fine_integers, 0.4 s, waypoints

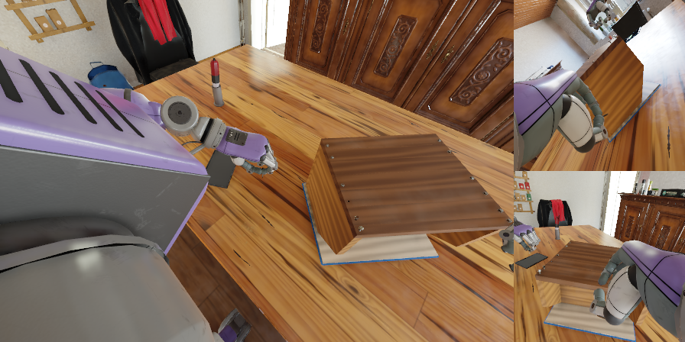R 425 -134 257, -18 51 -84, 74 64 22, 1, tips 18 35 107, 18 59 108, 6 43 74, -10 40 66. L 365 247 154, 33 -27 -91, -43 81 -40, 0, tips 18 -39 106, 19 -52 108, 7 -44 70, -10 -41 62. Base. Head 44 52. Camera 140 52 546, 44 43 -79, 70 -71 0
42544,-13378,25686,-10499,-24890,-5799,133,1764,3489,10659,1824,5920,10776,587,4325,7387,-1002,3985,6592,36472,24722,15426,-7407,27455,-5146,0,1796,-3902,10603,1931,-5219,10764,670,-4395,7013,-991,-4068,6224,0,0,0,7764,9147

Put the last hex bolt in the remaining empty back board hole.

42565,-13365,25677,-10498,-24889,-5807,153,1760,3463,10610,1882,5960,10778,623,4337,7372,-1002,3978,6592,37110,21757,17398,-3742,26897,-5676,0,1795,-3971,10581,1942,-5236,10721,663,-4392,6990,-993,-4066,6233,-1,22,-1,7761,9148
